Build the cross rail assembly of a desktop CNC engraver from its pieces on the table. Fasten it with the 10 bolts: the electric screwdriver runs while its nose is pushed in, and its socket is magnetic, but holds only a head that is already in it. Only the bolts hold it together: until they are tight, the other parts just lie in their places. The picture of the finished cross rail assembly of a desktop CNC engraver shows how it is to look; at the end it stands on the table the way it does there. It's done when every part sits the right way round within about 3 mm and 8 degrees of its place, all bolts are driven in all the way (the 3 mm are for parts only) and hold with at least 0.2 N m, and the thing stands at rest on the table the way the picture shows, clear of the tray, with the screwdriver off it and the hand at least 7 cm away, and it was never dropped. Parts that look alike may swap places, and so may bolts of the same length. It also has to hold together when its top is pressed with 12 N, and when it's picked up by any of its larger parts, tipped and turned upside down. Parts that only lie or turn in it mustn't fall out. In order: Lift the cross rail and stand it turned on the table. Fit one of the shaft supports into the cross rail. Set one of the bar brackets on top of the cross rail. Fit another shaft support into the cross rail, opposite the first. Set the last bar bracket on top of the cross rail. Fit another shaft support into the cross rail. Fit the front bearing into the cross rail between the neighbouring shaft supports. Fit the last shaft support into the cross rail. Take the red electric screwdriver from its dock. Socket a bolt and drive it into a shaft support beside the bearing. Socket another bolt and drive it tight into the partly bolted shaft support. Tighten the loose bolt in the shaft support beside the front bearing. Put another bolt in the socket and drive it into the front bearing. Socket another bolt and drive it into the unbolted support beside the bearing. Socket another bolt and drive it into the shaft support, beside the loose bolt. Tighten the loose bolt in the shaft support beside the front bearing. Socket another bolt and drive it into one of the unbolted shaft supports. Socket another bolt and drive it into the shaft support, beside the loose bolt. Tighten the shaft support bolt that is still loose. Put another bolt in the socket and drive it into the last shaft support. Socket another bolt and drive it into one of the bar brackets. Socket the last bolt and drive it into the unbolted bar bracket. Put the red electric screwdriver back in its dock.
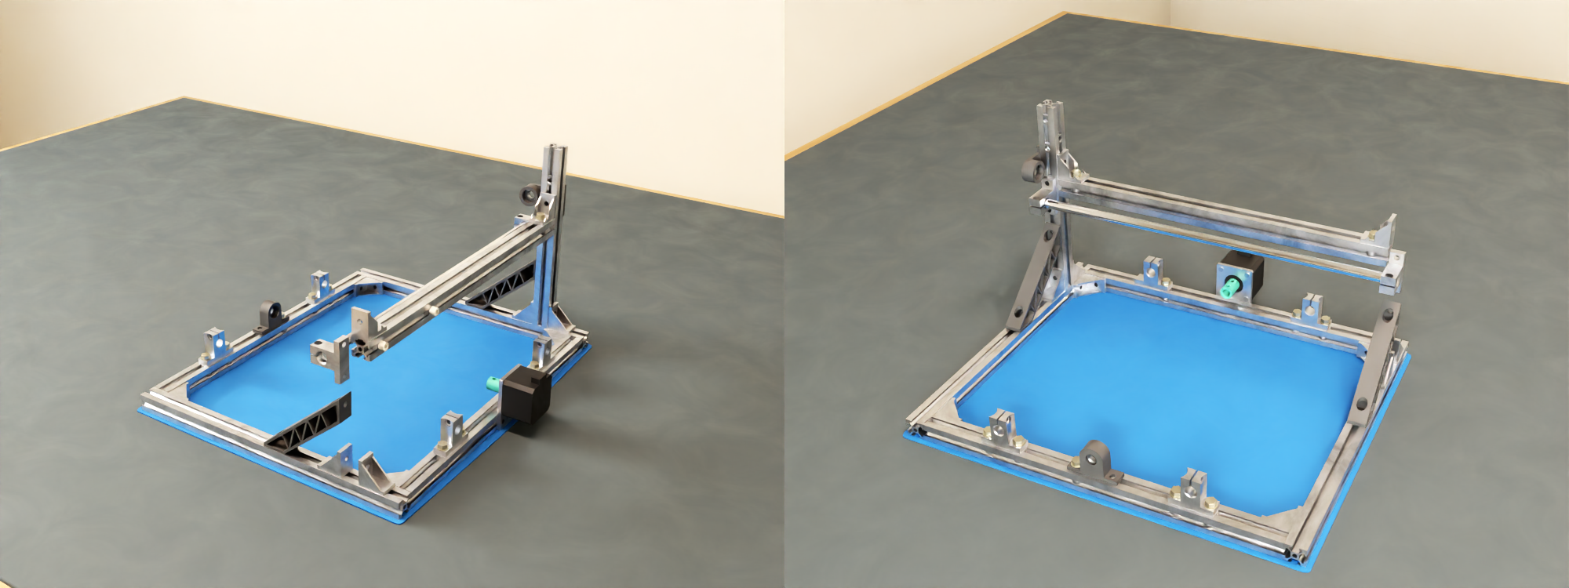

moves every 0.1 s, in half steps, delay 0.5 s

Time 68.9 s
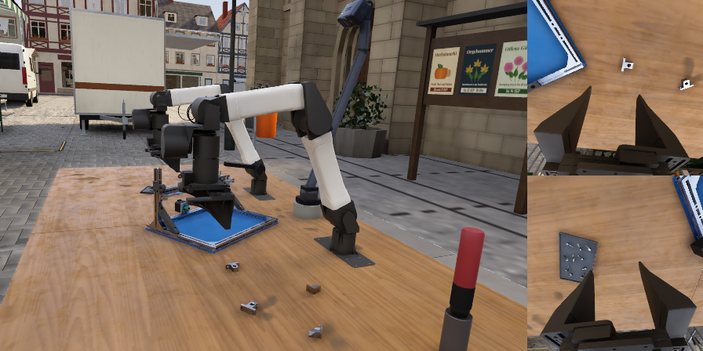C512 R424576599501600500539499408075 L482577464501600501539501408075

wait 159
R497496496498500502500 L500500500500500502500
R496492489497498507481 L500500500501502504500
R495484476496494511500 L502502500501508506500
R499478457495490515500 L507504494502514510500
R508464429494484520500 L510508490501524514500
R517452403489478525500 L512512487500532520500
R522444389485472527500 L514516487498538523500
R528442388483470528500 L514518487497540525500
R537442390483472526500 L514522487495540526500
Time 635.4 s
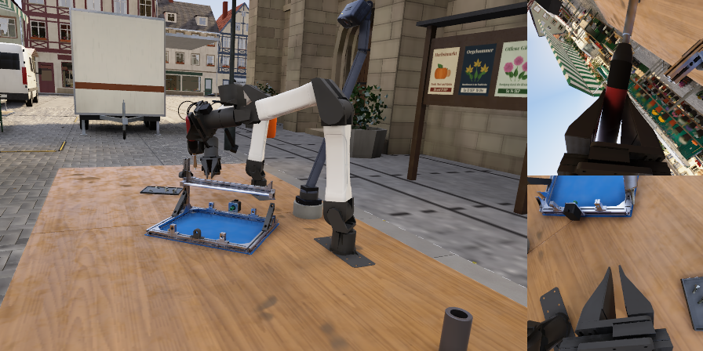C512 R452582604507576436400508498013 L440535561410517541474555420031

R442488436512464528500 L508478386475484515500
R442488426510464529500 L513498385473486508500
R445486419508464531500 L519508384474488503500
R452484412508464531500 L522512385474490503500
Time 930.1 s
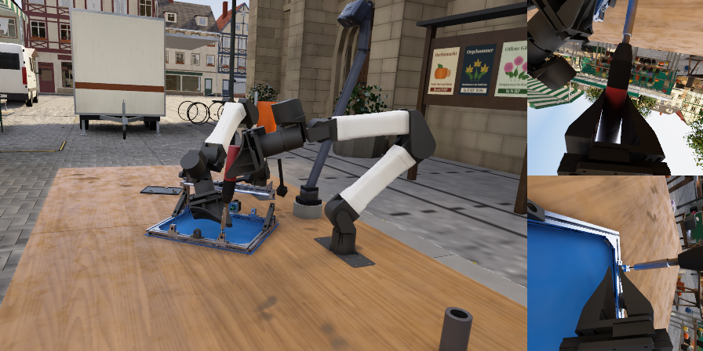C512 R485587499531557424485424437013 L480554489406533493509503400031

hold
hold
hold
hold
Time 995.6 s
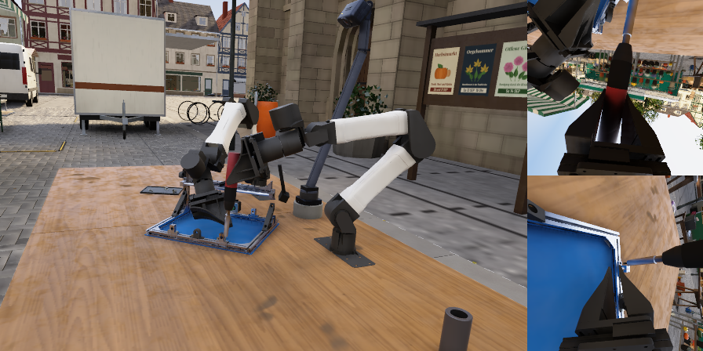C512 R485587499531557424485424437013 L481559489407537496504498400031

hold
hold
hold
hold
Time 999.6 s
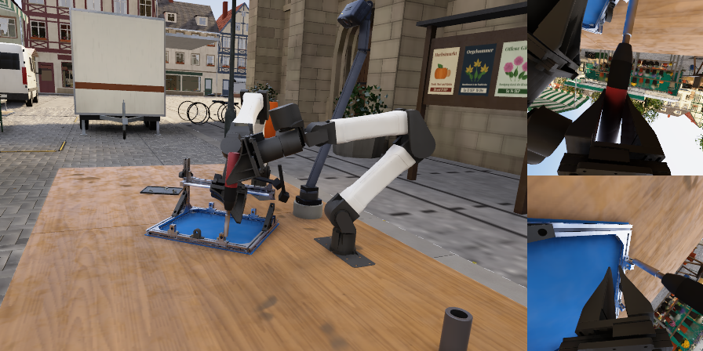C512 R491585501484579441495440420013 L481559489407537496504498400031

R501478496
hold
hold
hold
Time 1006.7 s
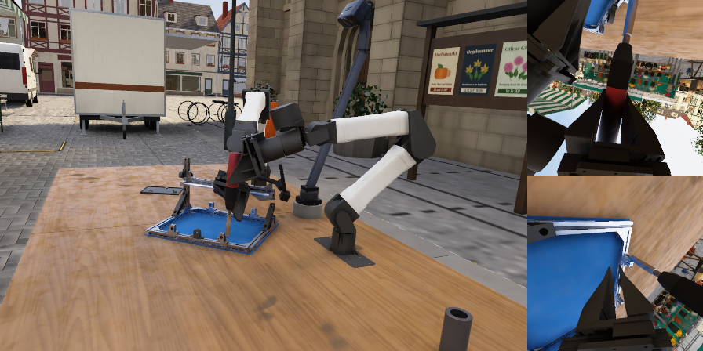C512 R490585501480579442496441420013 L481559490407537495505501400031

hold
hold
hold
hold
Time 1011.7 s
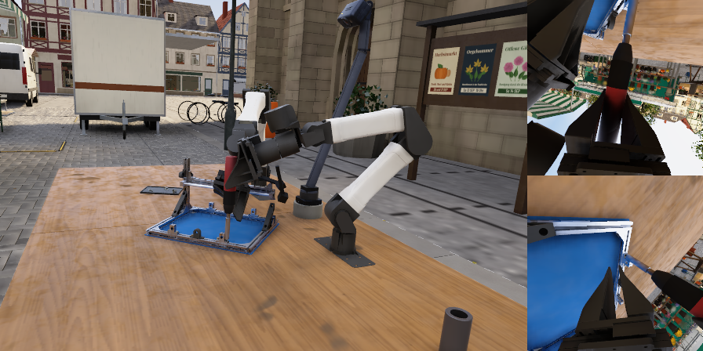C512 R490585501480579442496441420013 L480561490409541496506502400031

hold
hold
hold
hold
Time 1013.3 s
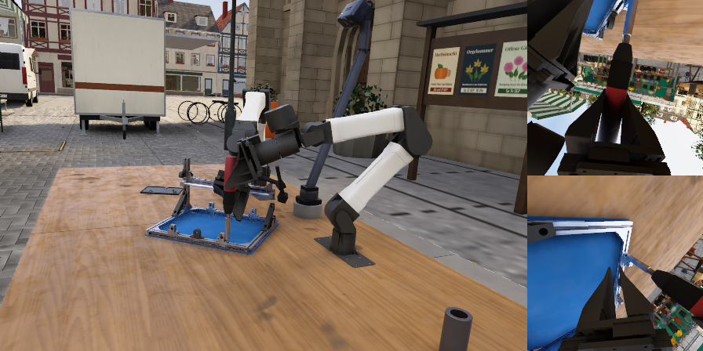C512 R490585501480579442496441420013 L480562490409541496506501400031

hold
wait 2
L500508502502500498500
L507516503501500496500
L513522505500500492500
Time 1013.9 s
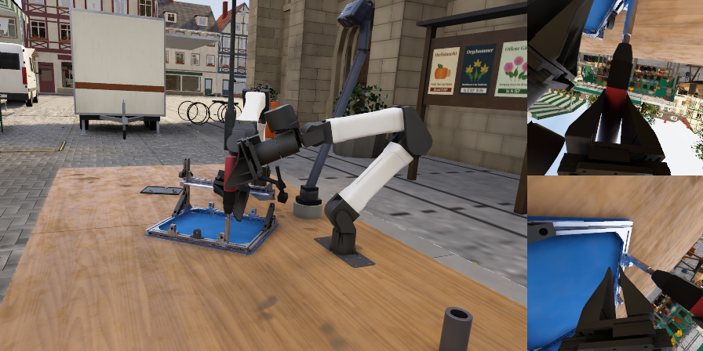C512 R490585501480579442496441420013 L480562490409541496506501400031

L515526505502502491500
L516530507502502489500
L517530505503502487500
L517532505
hold
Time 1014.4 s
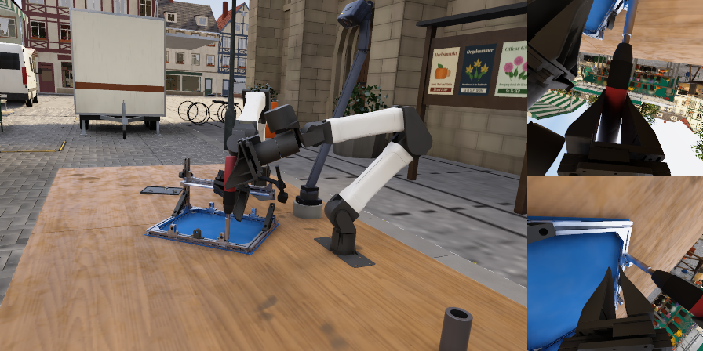C512 R490585501480579442496441420013 L480562490409541496505501400031

L515528505502502489500
L507514503501500496500
L500502500500500500500
L500500500500500502500
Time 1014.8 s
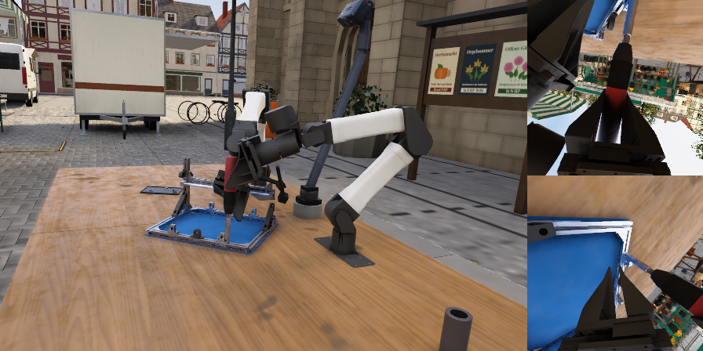C512 R490585501480579442496441420013 L480562490409541496505501400031

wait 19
L504510501500500498500
L511526502500500492500
L525550503502500481500
L544582503503500467500
L560610506503500454500
L579636508505500442500
L587644507505500436500
L587642509
L587638509
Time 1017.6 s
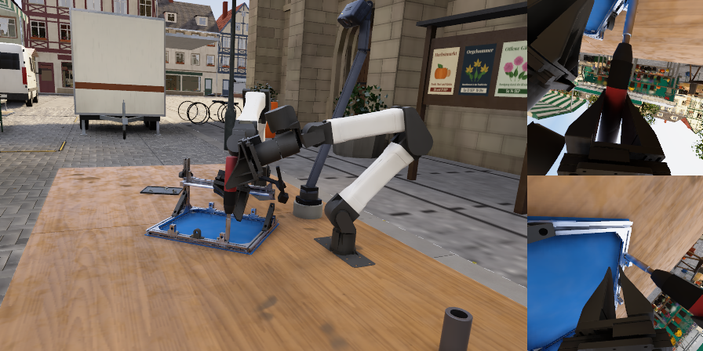C512 R490585501480579442496441420013 L480562490409541495506501400031

hold
L587638509
L588638511
hold
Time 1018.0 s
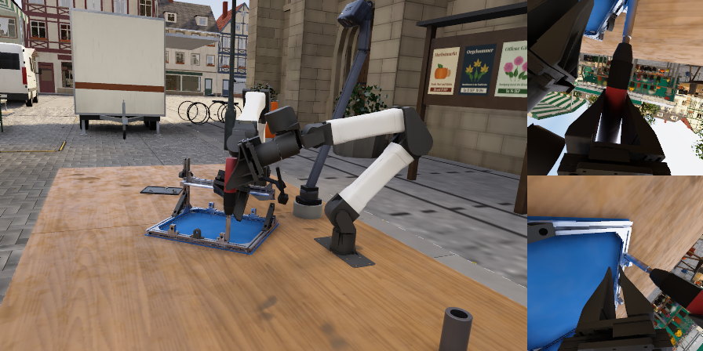C512 R490585501480579442496441420013 L481564490410542495505501400031

hold
L589638508
hold
hold
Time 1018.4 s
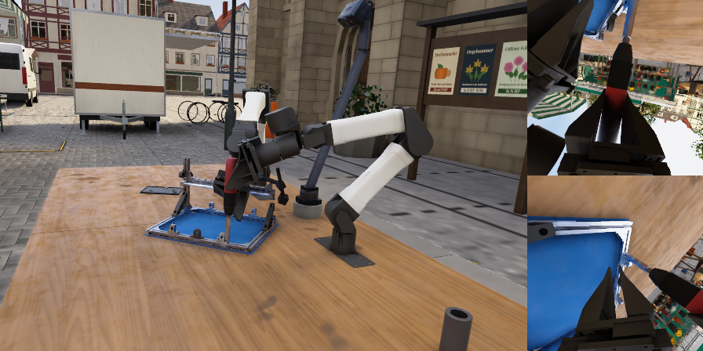C512 R490585501480579442496441420013 L481564490410542495505501400031

hold
hold
L587638509
hold
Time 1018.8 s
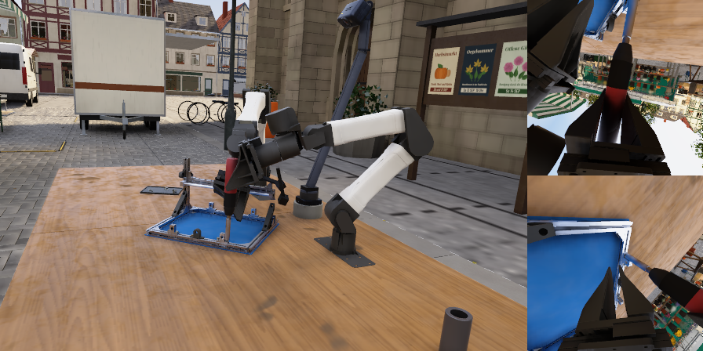C512 R490585501480579442496441420013 L481564490409542495506501400031

hold
L587638509
hold
hold
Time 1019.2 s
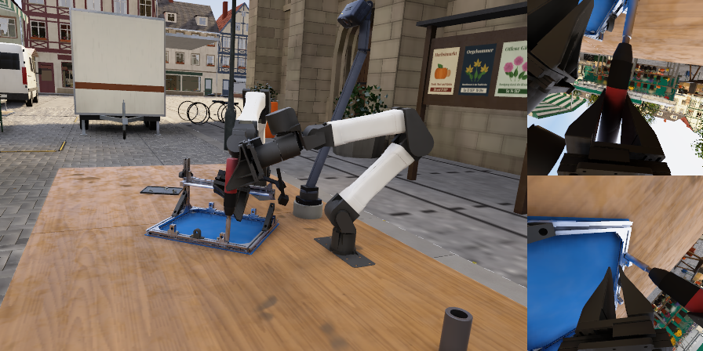C512 R490585501480579442496441420013 L481564490409542495506501400031

hold
hold
hold
hold
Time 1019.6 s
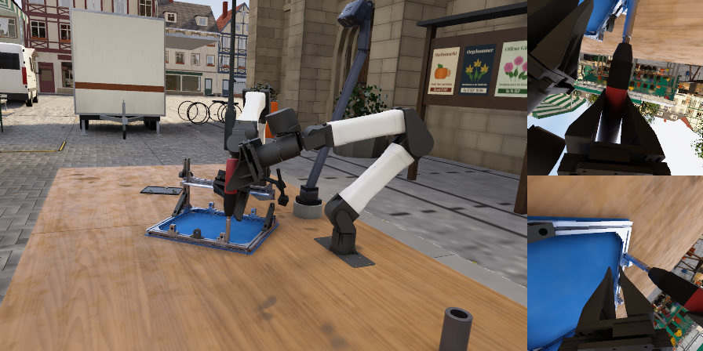C512 R490585501480579442496441420013 L481565490409542495506501400031

hold
hold
L587638509
hold
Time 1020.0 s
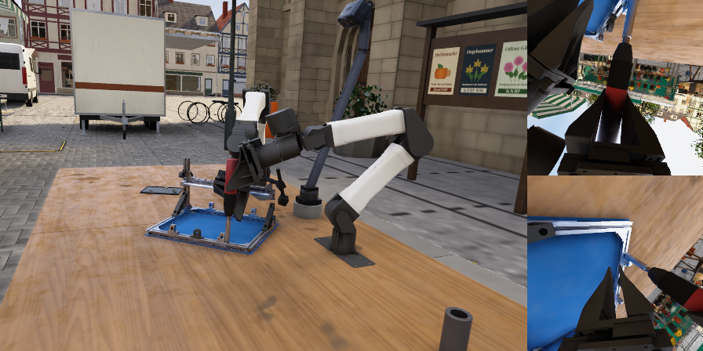C512 R490585501480579442496441420013 L481565490409542495506501400031

L587638509
hold
hold
L589638508507500435500
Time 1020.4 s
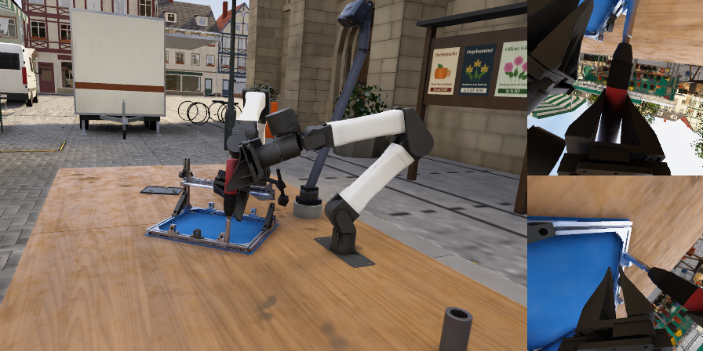C512 R490585501480579442496441420013 L481565490409542495506501400031

L591642508507500433500
L592644512
hold
L592642510
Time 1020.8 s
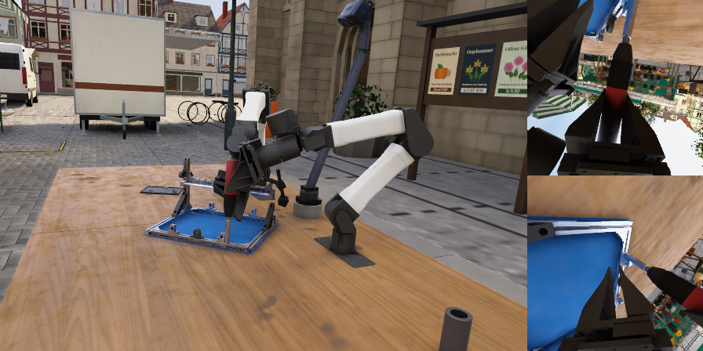C512 R490585501480579442496441420013 L481565490409542495506501400031

hold
L584630510506502440500
L569610508504502448500
L557592509503502456500
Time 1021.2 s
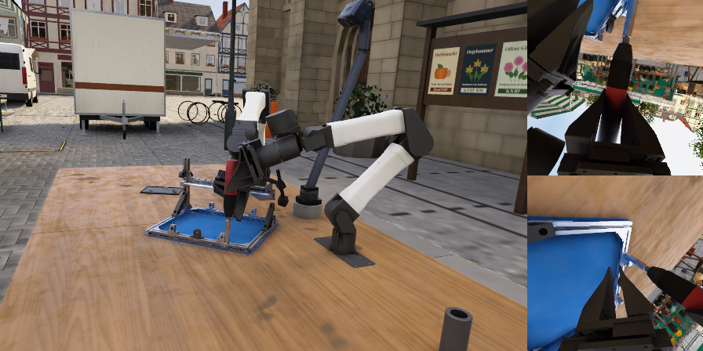C512 R490585501480579442496441420013 L481565489410542495506501400031

L544574505503502467500
L532556506503502473500
L522538506502502481500
L513516503500502490500
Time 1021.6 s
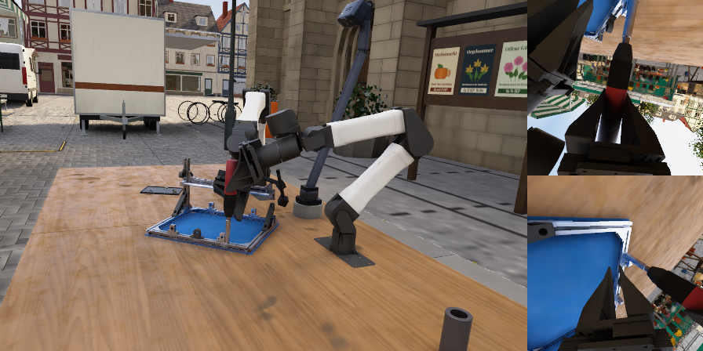C512 R490585501480579442496441420013 L481564489409541495506501400031

L503500504499502496500
L498494502500502500500
L498494502
hold
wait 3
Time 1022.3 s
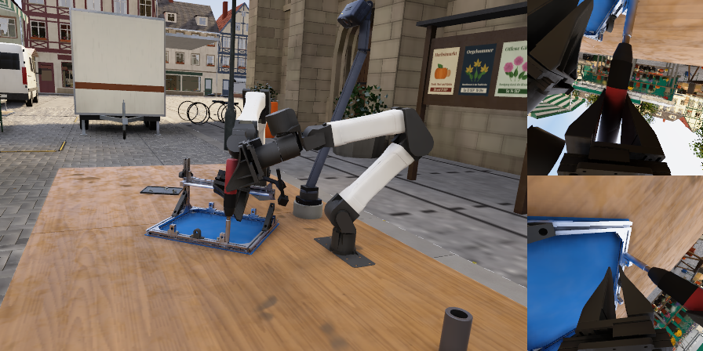C512 R490585501480579442496441420013 L481563490409540495506502400031

hold
hold
L496490503498502502500
L490474502498502509500
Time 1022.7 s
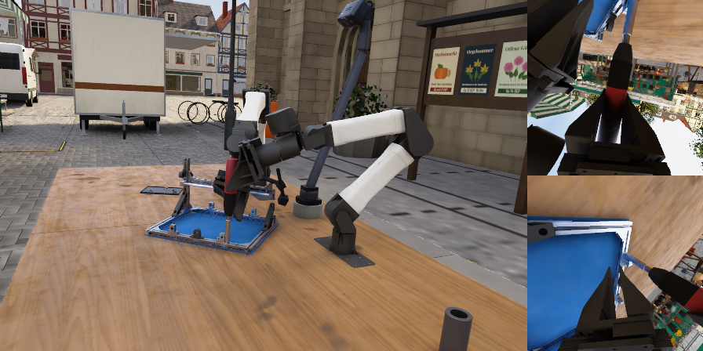C512 R490585501480579442496440420013 L481563490409540495506502400031

L484460499499502515500
L479448498497502517500
L479440498498502519500
L479436498
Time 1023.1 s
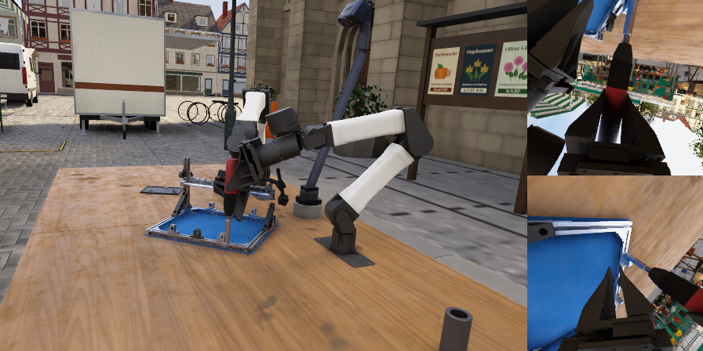C512 R490585501480579442496440420013 L481563490409540495506502400031

L480430500
L482424500
L485416499
L487414497
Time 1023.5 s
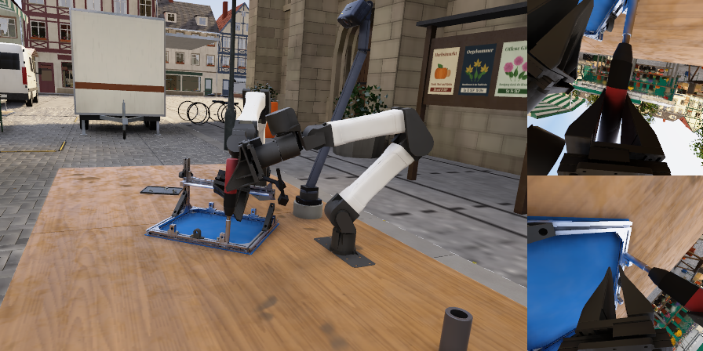C512 R490585501480579442496440420013 L480563489409540495506502400031

L487412497
L487412497
L487412497
L485418497
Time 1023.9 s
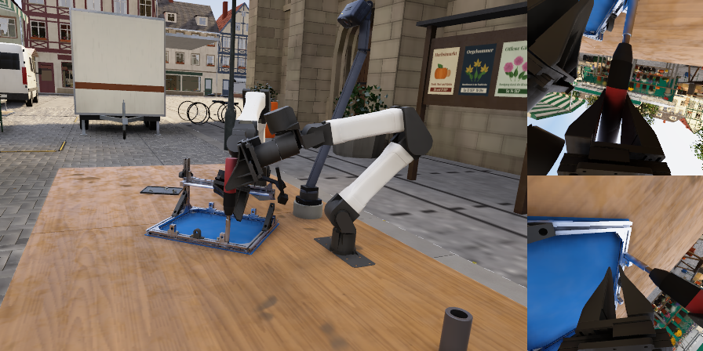C512 R490585501480579442496440420013 L480561489409541495506502400031

L483424497
hold
hold
hold
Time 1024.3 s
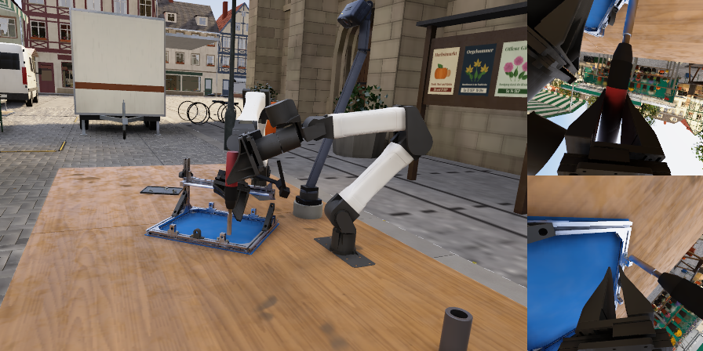C512 R490585501480579442496440420013 L481557489409542495506502400031

hold
hold
hold
hold
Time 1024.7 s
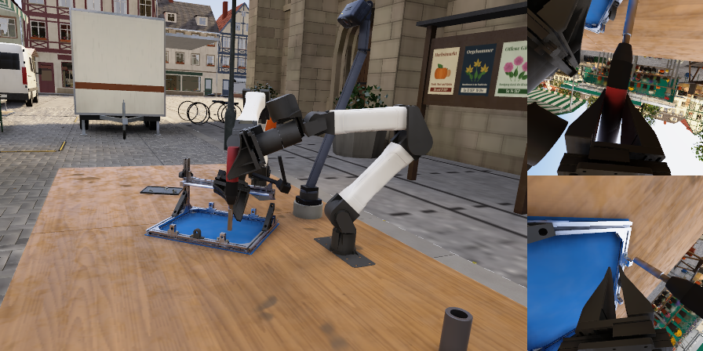C512 R490584501480579442496440420013 L481555489409541495506502400031

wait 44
L483440497
L484442499
hold
L483440497498500521500
hold
L482438500
hold
hold
hold
hold
hold
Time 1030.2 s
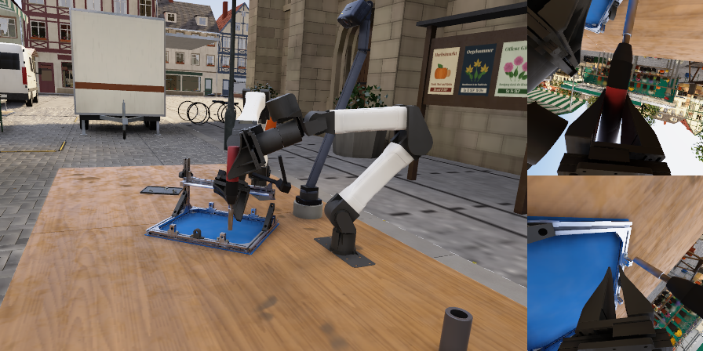C512 R490584501480579442496440420013 L481555490409542496506502400031

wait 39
R498498500 L477434498497500523500
R492498500 L471426500497500527500
R481498498498498500500 L454420503500502531500
R460496494498496500500 L431420510504504532500
R433490491494496501500 L427434511506502531500
R409484492492494502500 L444458503
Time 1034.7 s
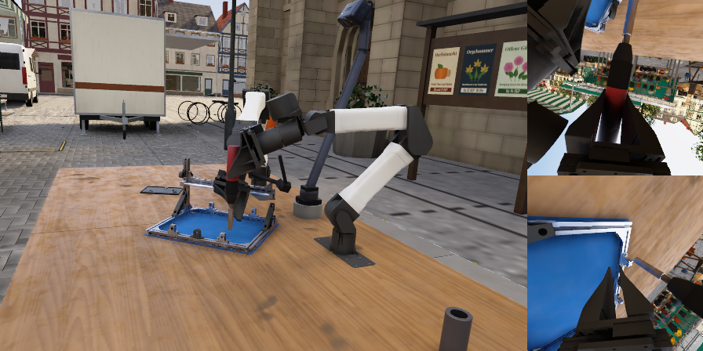C512 R490584501480579442496440420013 L481554490409542496506502400031

R398478490488492502500 L465472499501500526500
R397472486486490503500 L481480496
R412466477480486502500 L487484497498502523500
R433460463474484501500 L489476496
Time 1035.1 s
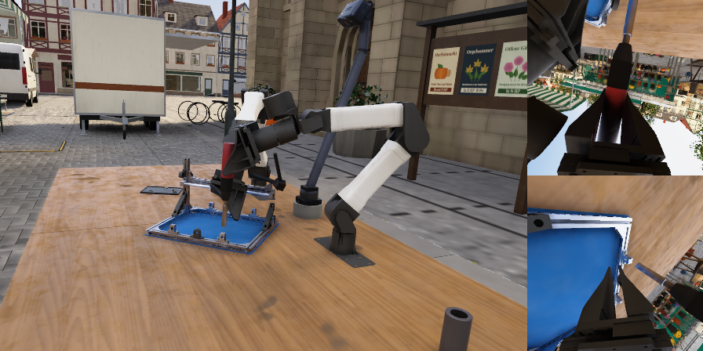C512 R485584501481579441497440420013 L475553490408539497505504400031

R450458453467480500500 L487462497
R463454446463478499500
R473454448463476499500
R476454452462474502500
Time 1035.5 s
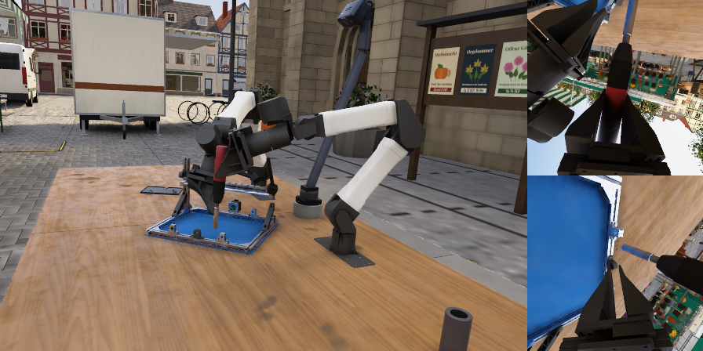C512 R469579500483574435502434425013 L474557490407537497505505400031

R481458455462474502500
R489466453464472501500
R506480450465470499500
R526494446469468496500
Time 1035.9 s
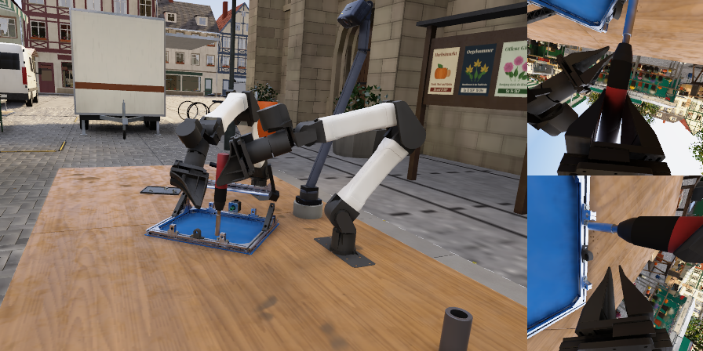C512 R462572492492560420510421440013 L474560490407538498505506400031

R534508448469468496500
R538518454471466496500
R536530466475466497500
R529542482479464498500
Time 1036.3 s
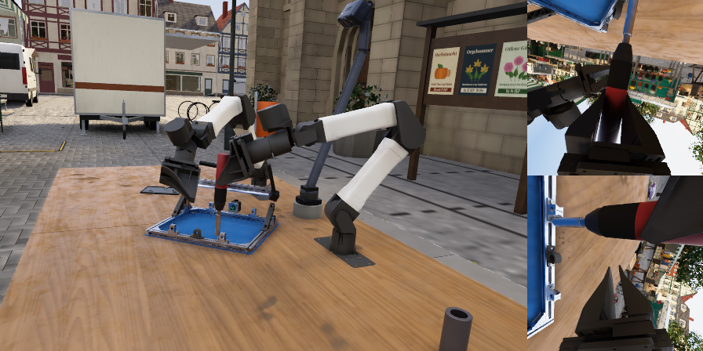C512 R462566484506542409518410460013 L474560490407538498505506400031

R522550498485468499500
R518550511490472500500
R509546516496480499500
R501538516500488498500
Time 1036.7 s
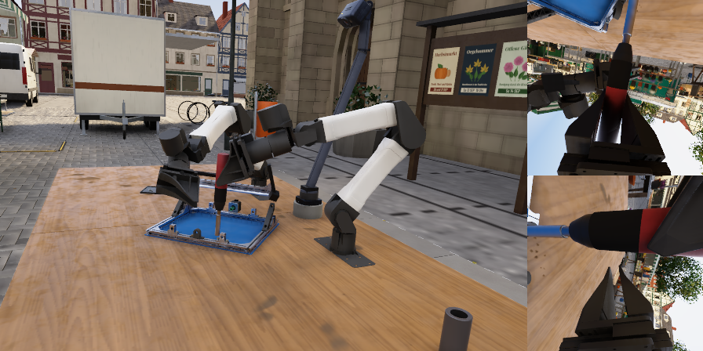C512 R466568477524526406521405479013 L474560490407538498505506400031

R498532511502494498500
R497526507
hold
hold
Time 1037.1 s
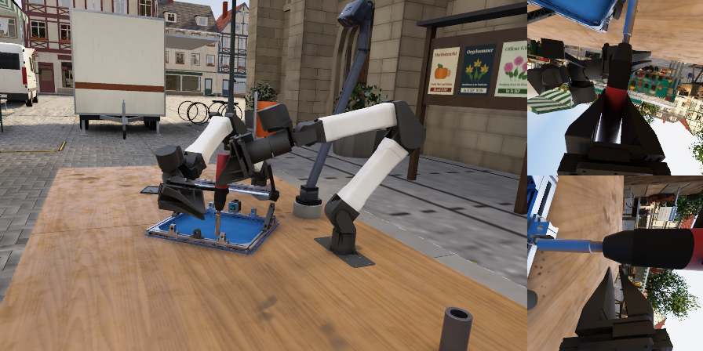C512 R470575478540520410523403489013 L474560490407538498505506400031

hold
hold
hold
hold
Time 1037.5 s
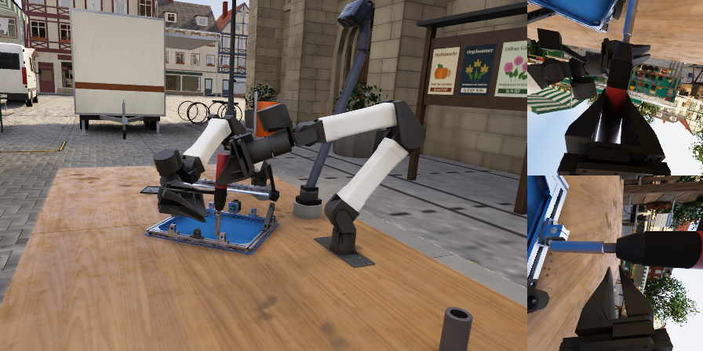C512 R470576479542519411523403490013 L474560490408538498505506400031

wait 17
R498514502 L485444497498500523500
R500502500500500500500 L489452498498500521500
R502500500 L493458497497500517500
R500500500 L495466497497500515500
L497474495496500511500
L499480494496498509500
hold
L497478495496498511500
L494476493
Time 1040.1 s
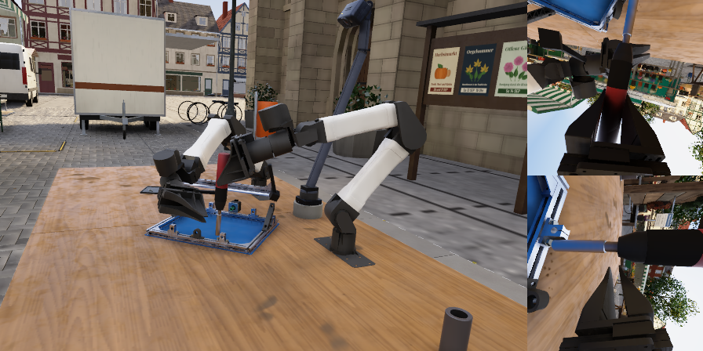C512 R471576479542519411523403490013 L475560490408538497505505400031

L494478491496498511500
L494484493496498509500
L497490495497498507500
L499498496496498503500
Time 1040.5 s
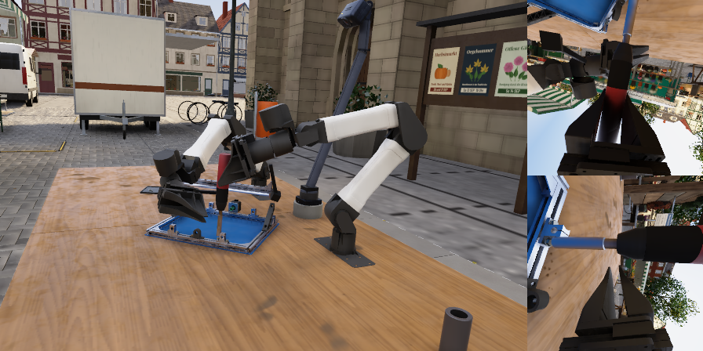C512 R471576479542519411523403490013 L476560490408538497505505400031

L503510495496498501500
L507518493497498496500
L509522494499498494500
L506514499
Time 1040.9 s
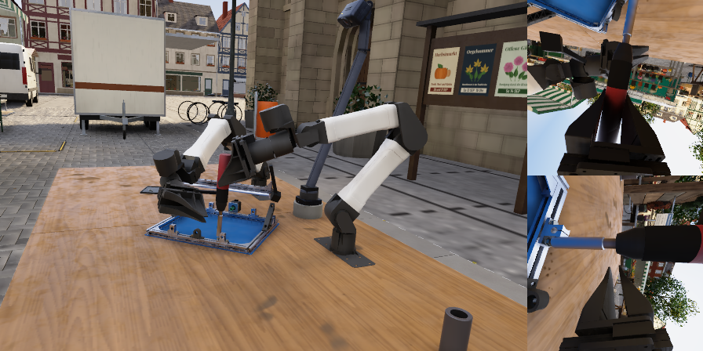C512 R471576479542519411523403490013 L476560490408538497505505400031

L504506499500500498500
L502504498
L502504500500500500500
hold
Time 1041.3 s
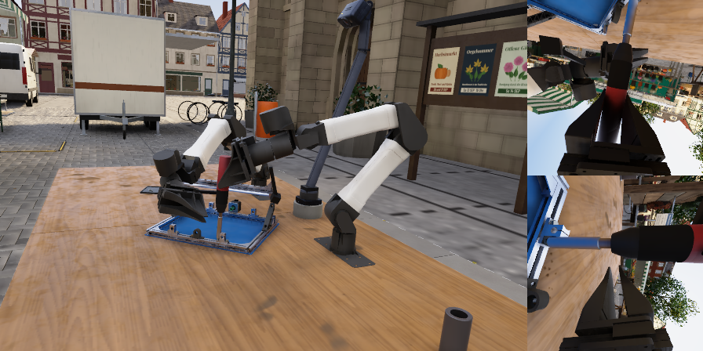C512 R471576479542519411523403490013 L476562490408538497505505400031

hold
hold
hold
hold
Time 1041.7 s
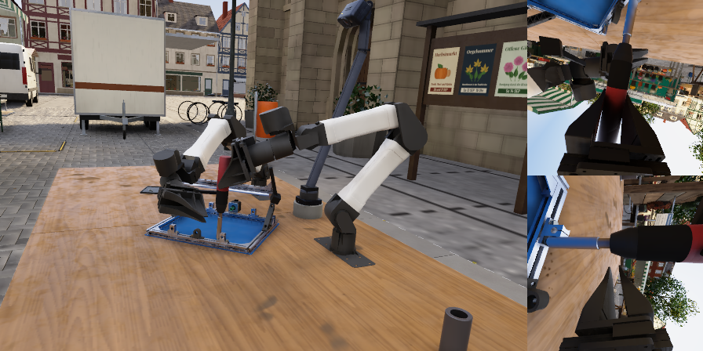C512 R471576479542519411523403490013 L476562490407538497505505400031

hold
hold
hold
hold
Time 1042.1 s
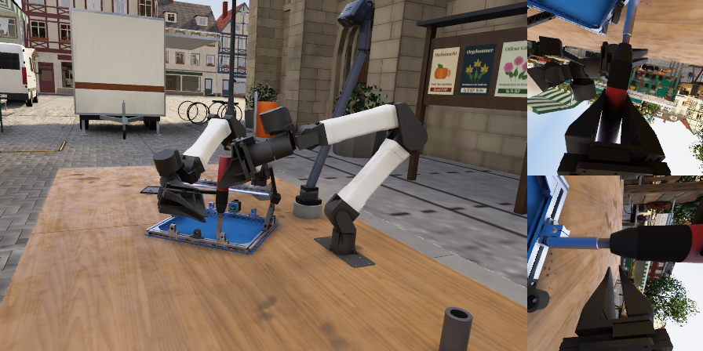C512 R471576479542519411523403490013 L476562490407538497505505400031

hold
hold
hold
hold
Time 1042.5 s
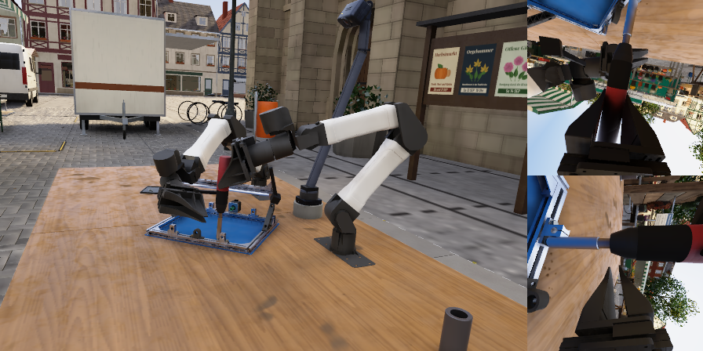C512 R471576479542519411523403490013 L476562490407538497505505400031

hold
hold
hold
hold
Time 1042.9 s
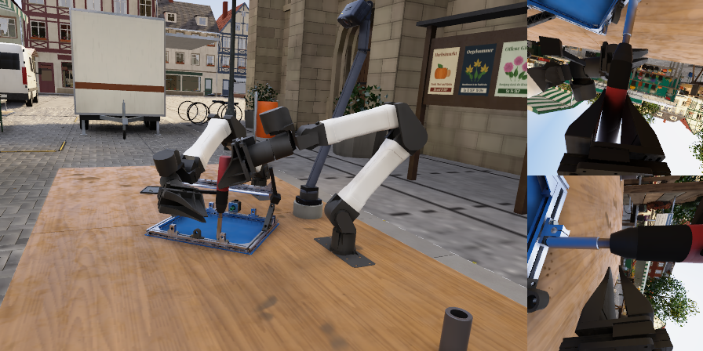C512 R471576479542519411523403490013 L476562490407538497505505400031

hold
hold
hold
L504512501499500494500
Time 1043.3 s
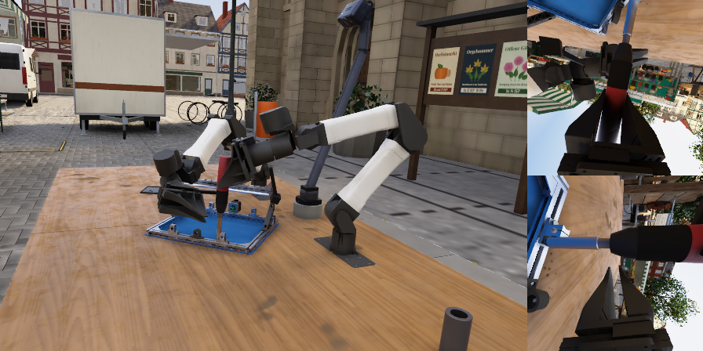C512 R471576479542519411523403490013 L476562490407538497505505400031

L509526504498500488500
L520550506499500476500
L534580507498500462500
L552608506500502449500
